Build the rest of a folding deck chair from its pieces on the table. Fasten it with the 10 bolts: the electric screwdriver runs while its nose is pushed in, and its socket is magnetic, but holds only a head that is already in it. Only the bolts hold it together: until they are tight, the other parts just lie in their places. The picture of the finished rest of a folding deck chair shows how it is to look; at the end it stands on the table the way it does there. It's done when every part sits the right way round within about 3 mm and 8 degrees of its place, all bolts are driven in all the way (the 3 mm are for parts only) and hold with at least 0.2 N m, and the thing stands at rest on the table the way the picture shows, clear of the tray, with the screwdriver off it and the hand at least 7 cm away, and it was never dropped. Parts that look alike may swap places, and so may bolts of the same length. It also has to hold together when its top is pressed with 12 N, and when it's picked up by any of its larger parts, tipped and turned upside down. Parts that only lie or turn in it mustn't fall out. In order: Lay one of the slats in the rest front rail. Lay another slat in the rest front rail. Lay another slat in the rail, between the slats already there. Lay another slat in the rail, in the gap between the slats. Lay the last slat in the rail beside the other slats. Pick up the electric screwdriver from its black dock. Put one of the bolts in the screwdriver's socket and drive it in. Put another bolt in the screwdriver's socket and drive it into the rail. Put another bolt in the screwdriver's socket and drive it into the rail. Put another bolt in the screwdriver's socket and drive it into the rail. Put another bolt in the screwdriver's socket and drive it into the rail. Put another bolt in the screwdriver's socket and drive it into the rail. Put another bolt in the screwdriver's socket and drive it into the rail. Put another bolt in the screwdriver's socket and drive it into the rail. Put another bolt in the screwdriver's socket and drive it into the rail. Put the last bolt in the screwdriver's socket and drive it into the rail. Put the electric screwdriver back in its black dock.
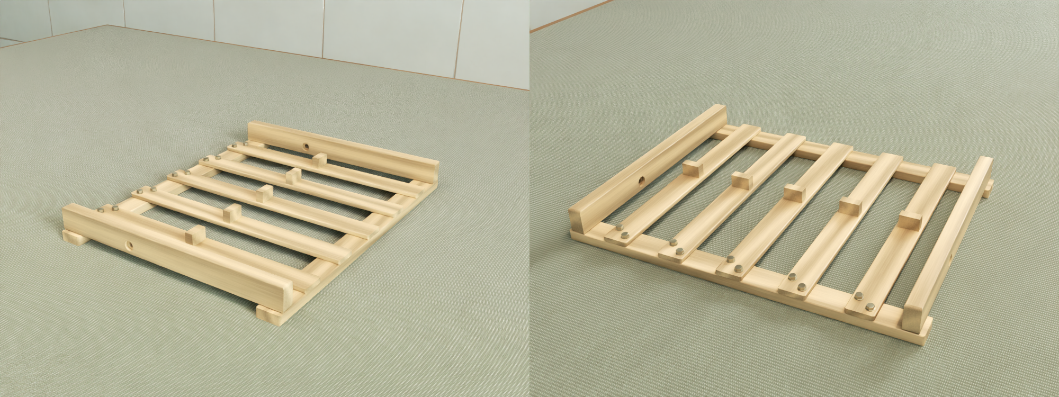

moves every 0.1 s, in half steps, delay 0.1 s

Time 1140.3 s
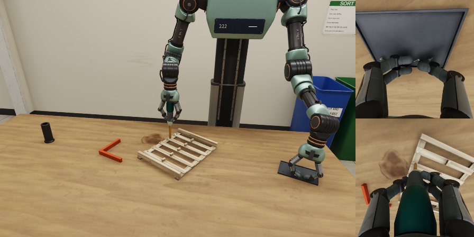C525 R491618502498600498597501475021t500480645i512520646m488517646e493562583 L625650431482598488583508445009t500513629i512488630m488488631e638560510

L500504500
L500504500
Lt500497501i500503501m500504500
Lt500496501i500504501m500505500
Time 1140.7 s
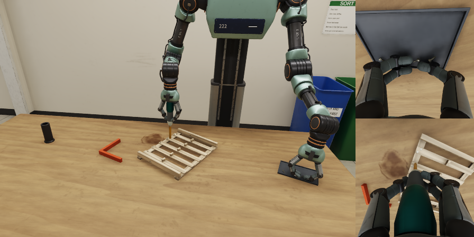C525 R491618502498600498597501475021t500480645i512520646m488517646e493562583 L625650431482598488583508445008t500513629i512488630m488488631e638560509

Lt500496501i500504501m500505500
Lt500496500i500504501m500505500
Lt500496500i500504501m500504500
Lt500501500i500500501m500501500
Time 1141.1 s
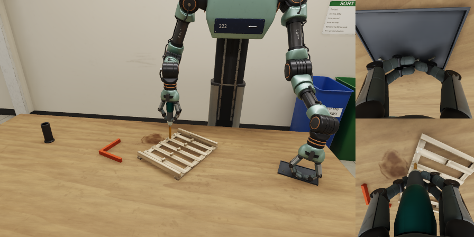C525 R491618502498600498597501475021t500480645i512520646m488517646e493562583 L625650431482598488583508445000t500508629i512492630m488493630e638560509

Lt500498498i500501500m500502499
Lt500497497i500502499m500503498
Lt500495497i500503499
Lt500498499i500501500m500502499
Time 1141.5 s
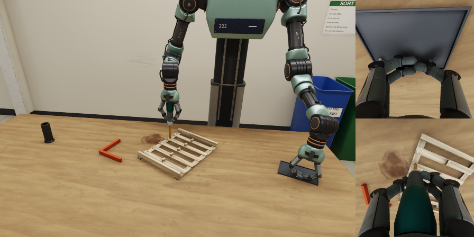C525 R491618502498600498597501475021t500480645i512520646m488517646e493562583 L625650431482598488583508445000t500506628i512495629m488496629e638560509

Lt500499500m500501500
hold
hold
hold
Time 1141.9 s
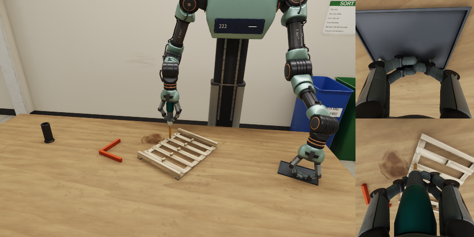C525 R491618502498600498597501475021t500480645i512520646m488517646e493562583 L625650431482598488583508445000t500506628i512495629m488496629e638560509

hold
hold
hold
hold
hold
hold
Ri500480492
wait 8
L500498502
L500492502500502498500
L500486502
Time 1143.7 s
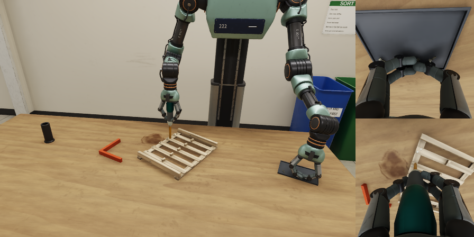C525 R491618502498600498597501475021t500480645i512520646m488517646e493562583 L625650431482598488583508445000t500506628i512495629m488496629e638560509

Rm500485495 L498480502i500501500
L500478502
L498476502500496502500
L490472502503486506500
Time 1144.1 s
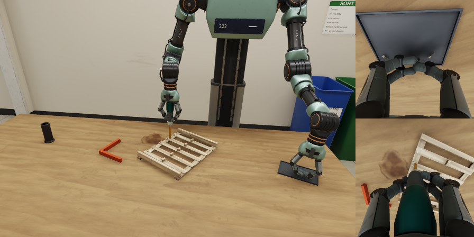C525 R491618502498600498597501475021t500480645i512520646m488517646e493562583 L625646431483598488583507445000t500506628i512495629m488496629e638561511

L480472503508472509500
L468478505514454514500
L459484507519438519500
L452486506524430522500
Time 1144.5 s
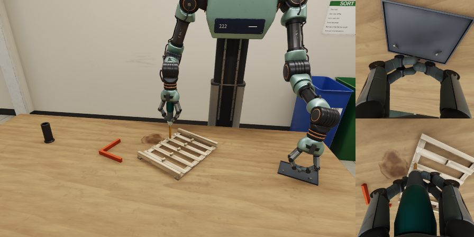C525 R491618502498600498597501475021t500480645i512520646m488517646e493562583 L622642432479597489591515461000t500506628i512495629m488496629e638561512

L453488508526428522500
L453490508528430520500
L453490510530430520500
L453490508531430519500
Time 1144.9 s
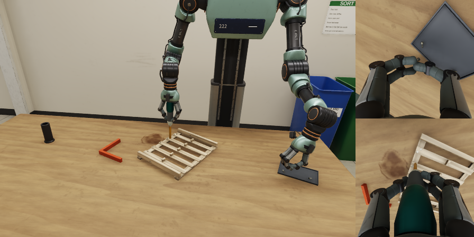C525 R491618502498600498597501475021t500480645i512520646m488517646e493562583 L610639433468594494592533520000t500506628i512495629m488496629e636561511

L455490507533430519500
L452490506537432518500
L452490506539432518500
L452492506541434516500
